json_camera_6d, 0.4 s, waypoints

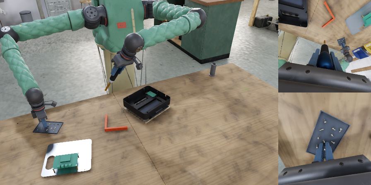R -556 189 1308, 2 82 57, 51 48 -71, 7. L -117 -105 1139, -45 57 69, -69 27 -67, 34. Camera 913, -2 -82 -57
{"right": {"position": [-0.556, 0.189, 1.308], "rotation": [0.858, -0.309, 0.411, 0.513, 0.480, -0.711], "gripper": 0.007}, "left": {"position": [-0.117, -0.105, 1.139], "rotation": [0.565, 0.778, -0.274, -0.692, 0.265, -0.672], "gripper": 0.034}}

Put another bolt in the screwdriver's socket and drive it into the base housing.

{"right": {"position": [-0.555, 0.199, 1.314], "rotation": [0.845, -0.323, 0.427, 0.534, 0.469, -0.703], "gripper": 0.009}, "left": {"position": [-0.117, -0.105, 1.138], "rotation": [0.564, 0.779, -0.273, -0.691, 0.265, -0.672], "gripper": 0.000}}
